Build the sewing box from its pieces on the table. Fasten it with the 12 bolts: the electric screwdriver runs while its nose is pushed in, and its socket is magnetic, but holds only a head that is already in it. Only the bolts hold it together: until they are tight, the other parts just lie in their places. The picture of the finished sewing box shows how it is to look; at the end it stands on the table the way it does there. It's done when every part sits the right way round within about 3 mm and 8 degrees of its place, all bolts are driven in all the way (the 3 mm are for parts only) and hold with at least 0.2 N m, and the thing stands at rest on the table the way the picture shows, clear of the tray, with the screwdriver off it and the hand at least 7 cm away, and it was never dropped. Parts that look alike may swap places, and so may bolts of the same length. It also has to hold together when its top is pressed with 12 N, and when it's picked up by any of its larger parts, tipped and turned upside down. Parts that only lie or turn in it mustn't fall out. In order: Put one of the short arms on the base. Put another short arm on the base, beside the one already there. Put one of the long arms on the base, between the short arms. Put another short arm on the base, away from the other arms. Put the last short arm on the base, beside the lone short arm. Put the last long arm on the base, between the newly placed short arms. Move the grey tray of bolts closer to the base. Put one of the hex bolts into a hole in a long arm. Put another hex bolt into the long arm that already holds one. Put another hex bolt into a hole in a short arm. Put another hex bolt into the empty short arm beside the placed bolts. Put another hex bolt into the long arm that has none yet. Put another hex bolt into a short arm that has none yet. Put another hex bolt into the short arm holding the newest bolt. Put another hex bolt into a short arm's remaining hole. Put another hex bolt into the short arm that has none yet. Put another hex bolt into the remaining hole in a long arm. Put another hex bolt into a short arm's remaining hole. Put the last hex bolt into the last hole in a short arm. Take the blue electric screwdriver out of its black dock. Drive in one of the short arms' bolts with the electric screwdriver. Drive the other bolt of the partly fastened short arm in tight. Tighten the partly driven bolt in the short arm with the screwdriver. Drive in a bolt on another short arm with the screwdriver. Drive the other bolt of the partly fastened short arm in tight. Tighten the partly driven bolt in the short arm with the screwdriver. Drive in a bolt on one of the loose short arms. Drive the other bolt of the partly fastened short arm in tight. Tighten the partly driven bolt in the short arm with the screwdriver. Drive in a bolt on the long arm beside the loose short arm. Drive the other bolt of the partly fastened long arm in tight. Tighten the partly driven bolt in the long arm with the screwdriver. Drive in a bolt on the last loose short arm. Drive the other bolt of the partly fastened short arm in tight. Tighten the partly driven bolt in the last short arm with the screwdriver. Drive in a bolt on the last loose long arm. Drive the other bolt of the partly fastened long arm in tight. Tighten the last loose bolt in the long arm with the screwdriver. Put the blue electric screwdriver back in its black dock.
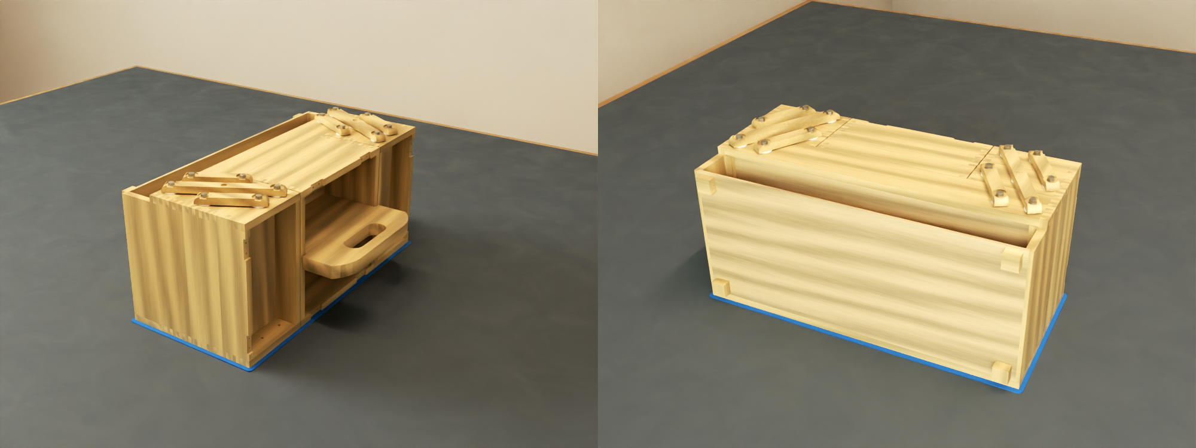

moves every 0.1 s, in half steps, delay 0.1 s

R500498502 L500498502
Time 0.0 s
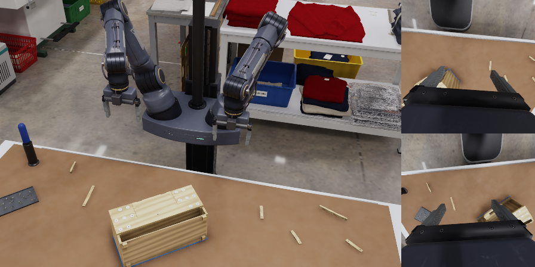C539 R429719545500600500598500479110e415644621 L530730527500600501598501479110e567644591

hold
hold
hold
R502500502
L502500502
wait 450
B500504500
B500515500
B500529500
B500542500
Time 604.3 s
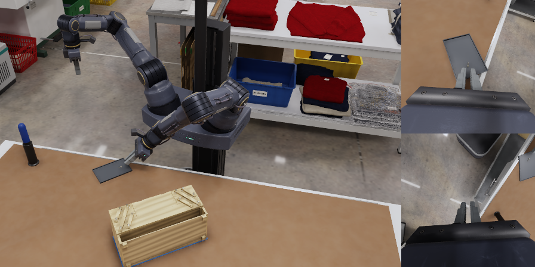C539 R363722636500600500531500405010e398689702 L422790561430571491487499599010e499692527

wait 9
L502498500
hold
L500500500
L496500499500502500500
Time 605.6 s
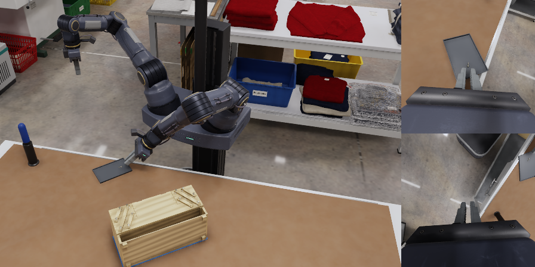C539 R363722636500600500531500405010e398689702 L422790561430571491486499599010e499692527

L488502498500504500500
L480506496500504500500
L478508498500504500500
L478508498500504502500
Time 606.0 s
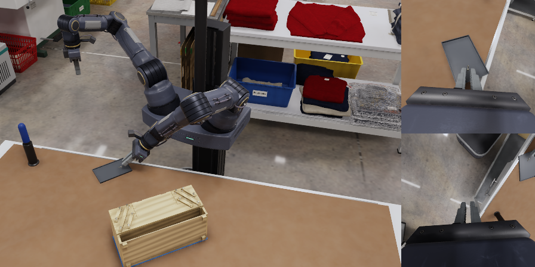C539 R363722636500600500531500405010e398689702 L418791561430571493489499599010e497693527

L484508499500504502500
L490510500
L496510499
L500510502
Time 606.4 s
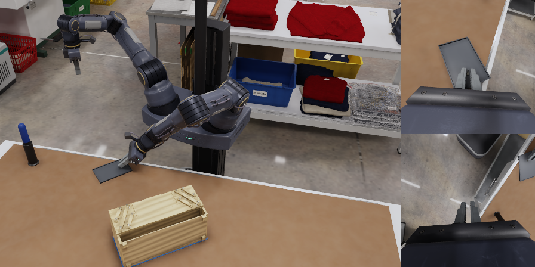C539 R363722636500600500531500405010e398689702 L415794561430571494491499600010e496696527

L502506500
L502502500
hold
L502500502500500500490
hold
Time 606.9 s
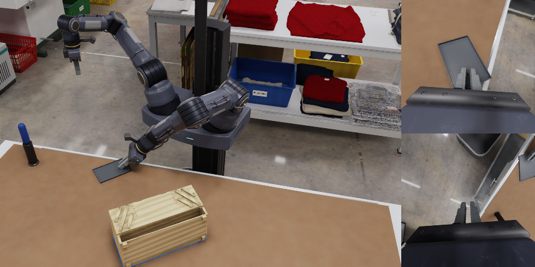C539 R363722636500600500531500405010e398689702 L415795561430571494491499600010e495697527

hold
hold
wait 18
L502496500
L502494500
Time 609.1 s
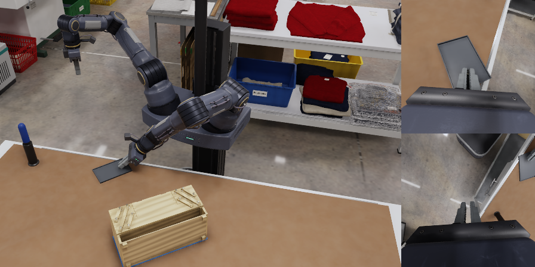C539 R363722636500600500531500405010e398689702 L415795561430571494491499600006e495697527

L502482498498502500500
L507468497496504499500
L512450492491508496500
L517432483481514492500
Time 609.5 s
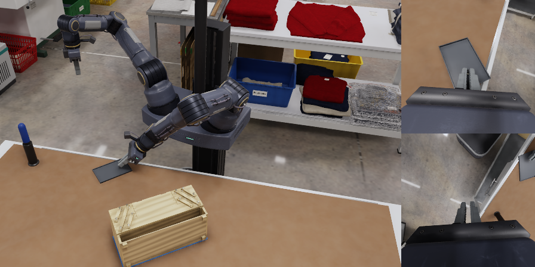C539 R363722636500600500531500405010e398689702 L415790560430571495493501600006e497689529

L525422472472522489500
L533420465466528486500
L538418456462532485500
L544420449462534483500
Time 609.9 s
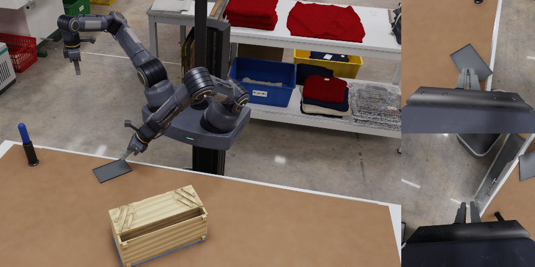C539 R363722636500600500531500405010e398689702 L421774554435575491512522597006e503664545

L548430448465534481500
L553434445463536481500
L555442441463536481500
L560448438465536481500
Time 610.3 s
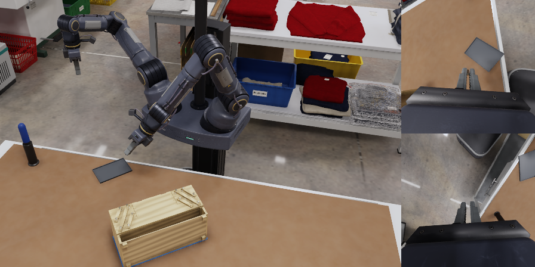C539 R363722636500600500531500405010e398689702 L430759542441580486539544581006e512649563

L564452437465536479500
L569456433465538477500e544478524
L569460431467538478500
L574464426467538478500
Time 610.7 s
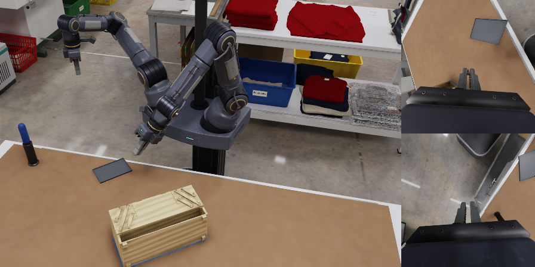C539 R363722637500600500531500405010e398688702 L444749528448583481566553554006e523644568

L572470430469538478500
L574472428468540476500
L574478426470540474500
L576486427472540475500
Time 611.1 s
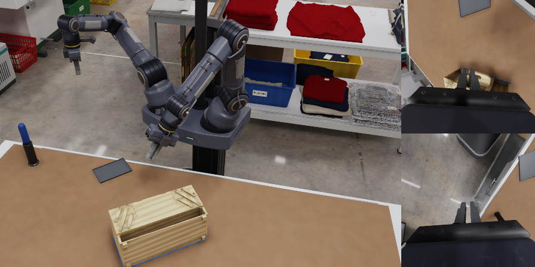C539 R363722636500600500531500405010e398688702 L459743513456586475585549519006e532643567

L574492426474538475500
L575494424474538475500
L575500424474540473500
L577510425474542473500
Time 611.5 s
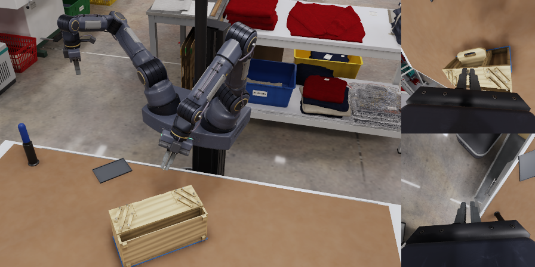C539 R363722636500600500531500405010e398689702 L474741497463588470593534485006e538645563

L574520428476540473500
L570528429476540473500
L560534440480536474500
L547538454484530479500
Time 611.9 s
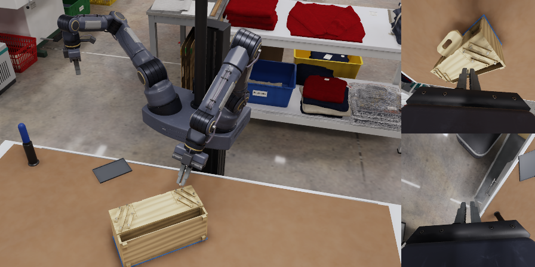C539 R363722636500600500531500405010e398689702 L488746482471589465588511454006e540649555

L534534468488520486500
L520526481494512491500
L510518492
L505510497
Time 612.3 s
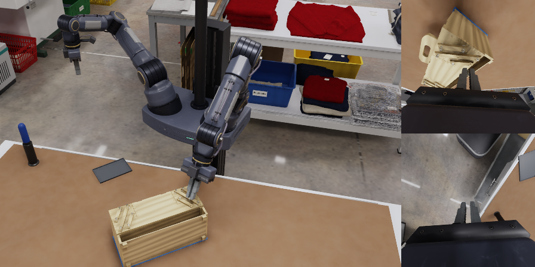C539 R363722636500600500531500405010e398688702 L494752476474589462582499443006e540651551

L504504501498500500500
L502500500
hold
hold
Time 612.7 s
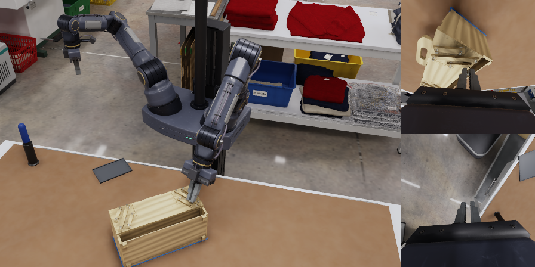C539 R363722636500600500531500405010e398688702 L494754475475589461581498442006e539652550

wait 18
L504500503
L504504501
L502508500
L502512500
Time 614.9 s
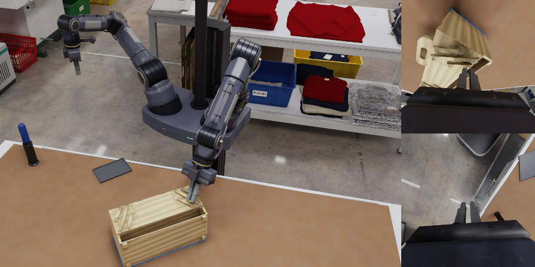C539 R363722636500600500531500405010e398688702 L494754475475589461581498442006e539652550

L504510501
L506506501
L504504501
L502504500
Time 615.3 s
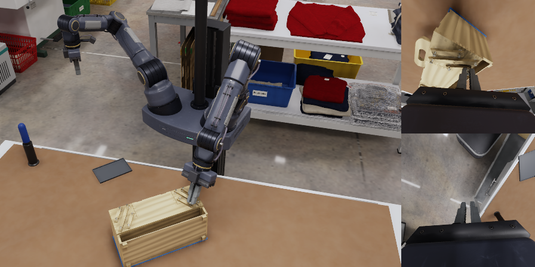C539 R363722636500600500531500405010e398688702 L495757475475589462581498442006e539653549

hold
hold
hold
hold
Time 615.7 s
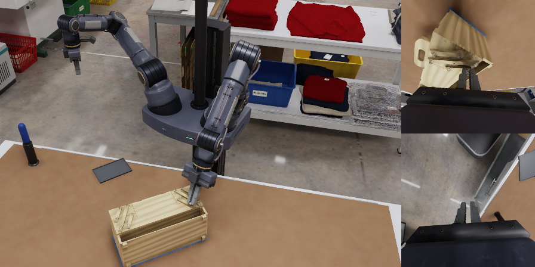C539 R363722636500600500531500405010e398688702 L495757475475589461581498442006e539653548

hold
hold
hold
hold
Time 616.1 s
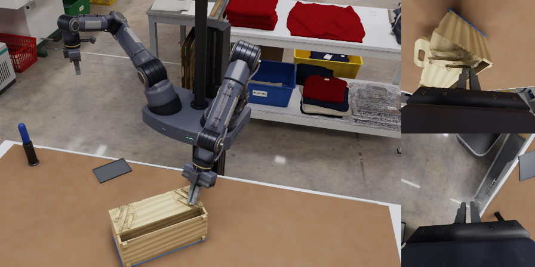C539 R363722636500600500531500405010e398688702 L495757475475589461581498442006e539653548

hold
L504502503
hold
hold
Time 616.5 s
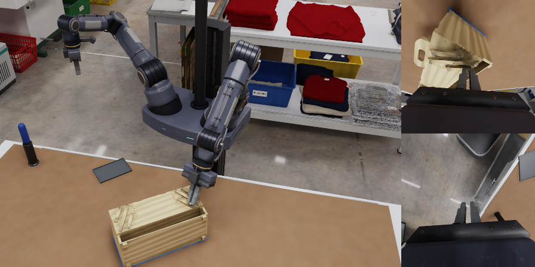C539 R363722636500600500531500405010e398688702 L495757475475589461581498442006e539653548

hold
L503502505
hold
L501502504502500500500
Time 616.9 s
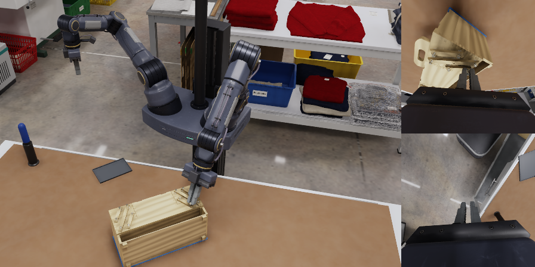C539 R363722636500600500531500405010e398688702 L495757475475589461581498442006e539653549

hold
L502502502
hold
hold
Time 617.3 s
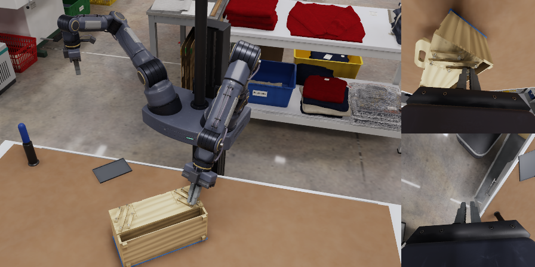C539 R363722636500600500531500405010e398688702 L495758475475589462581498442006e539653548

L502498500
hold
L502500498
hold
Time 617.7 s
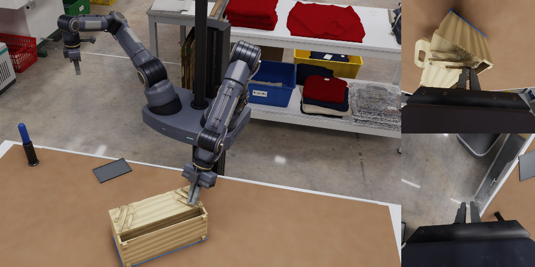C539 R363722636500600500531500405010e398688702 L495758475475589462581498442006e539653548

hold
L502500500
hold
hold
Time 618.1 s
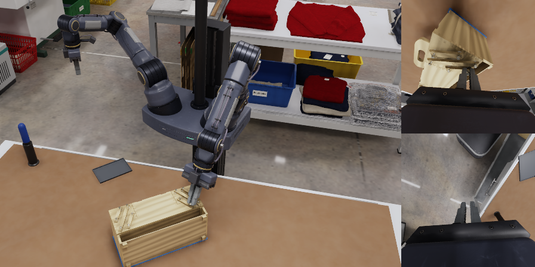C539 R363722636500600500531500405010e398688702 L495758474475589462581498442006e539653548

hold
hold
hold
hold
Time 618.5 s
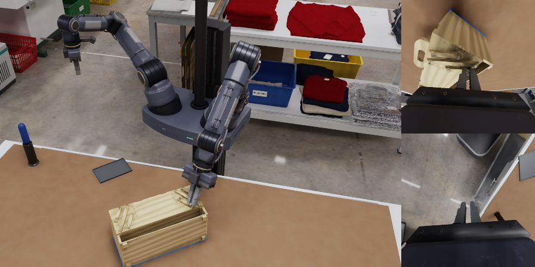C539 R363722636500600500531500405010e398688702 L495758474475589462581498442006e539653548

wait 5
L504498503
L504498503500500500514
L504498503500500500505
hold
hold
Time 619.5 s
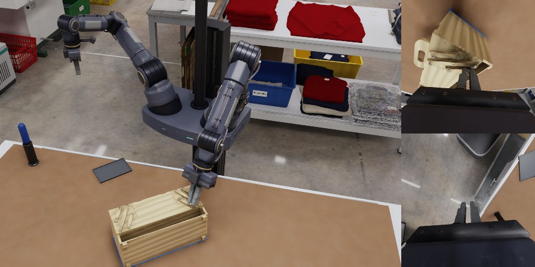C539 R363722636500600500531500405010e398688702 L495758475475589462581498442017e539653548

hold
hold
hold
hold
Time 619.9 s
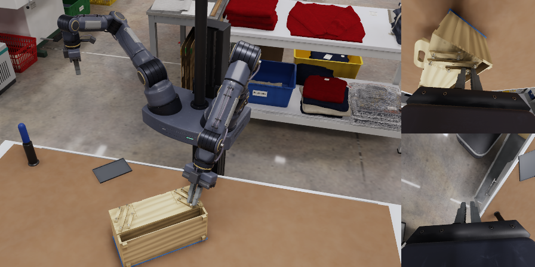C539 R363722636500600500531500405010e398688702 L495758475475589462581498442011e539653548

hold
hold
hold
hold
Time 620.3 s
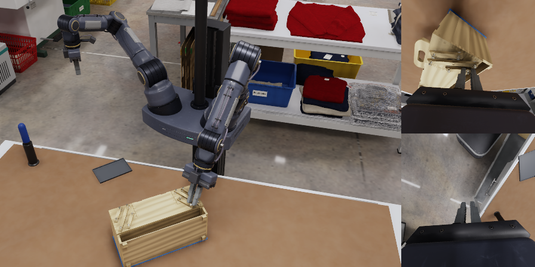C539 R363722636500600500531500405010e398688702 L495758475475589462581498442011e539653548

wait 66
R502492502 L502494500
R502480502e500480500 L502480500e498480500
R502462502e500462500 L502462502e498462500
R504450501e500448500 L502450502e498448498
R504444501e500444500 L502444502e498444498
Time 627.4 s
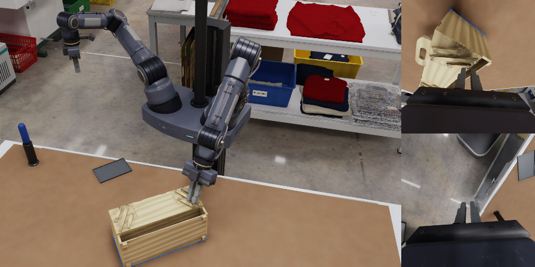C539 R363717636500600500531500405010e398682702 L495752475475589462581498442011e539646548

R502440500e500440500 L502440500e498438498
R502444502e498442502 L502444500e499438494
R502450502e497448504 L502450500e499442492
R502464502e495462505 L502464502e500454490
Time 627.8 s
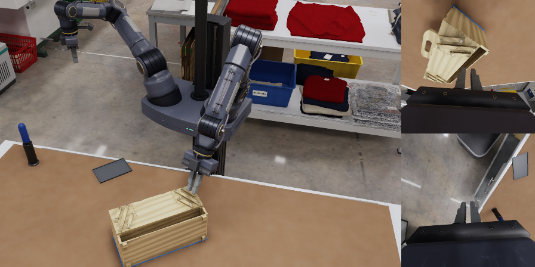C539 R363705636500600500531500405010e399670701 L495740475475589462581498442011e539636549

R502480502 L502480502e500470490
hold
hold
hold
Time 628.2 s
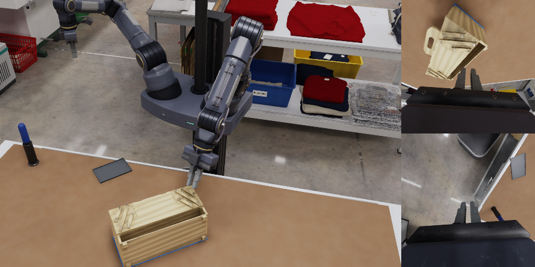C539 R363701636500600500531500405010e398667702 L495737475475589462581498442011e539632548

R504496501
hold
hold
hold
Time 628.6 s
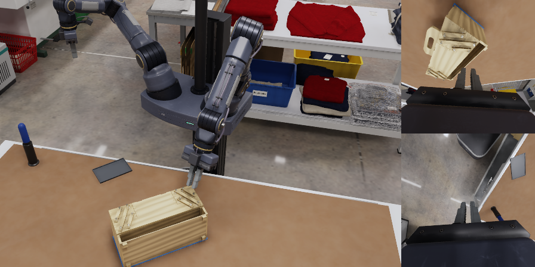C539 R363701636500600500531500405010e398667702 L495737475475589462581498442011e539632548

R500498500 L504496501
R499498496500498500540 L504492501
R491500482500498500540e493484484 L505484505
R481502468500498500540e493466472 L508474512502498500500
R469504450500496500540 L520466524508494499500
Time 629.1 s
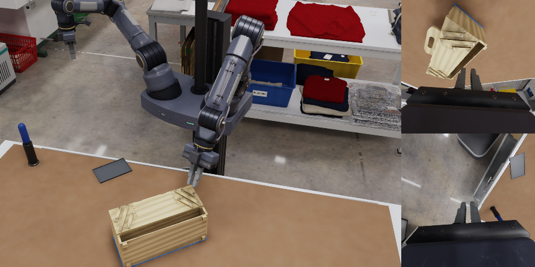C539 R361702634501600500532500405010e397666700 L495735475475589462581498442011e539631549

R457506433500494502540 L532462538513490496500
R453510424500494502535e462468430 L547466553517486495500
R451514424500494502500 L561472566523482494500
R449516422500494502500 L571476576525480494500
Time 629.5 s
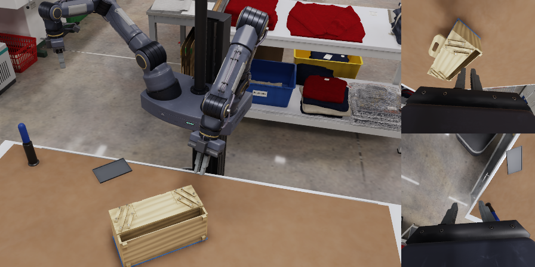C539 R350704617500600501536500407056e388658684 L505727486481594471587502451011e546626560

R451520422498492502500 L569480580524480492500
R451524422498492502500 L568484582524480490500
R451528422500494502500e445534423 L570490582526478491500
R451532422500494502500 L570492582524478490500
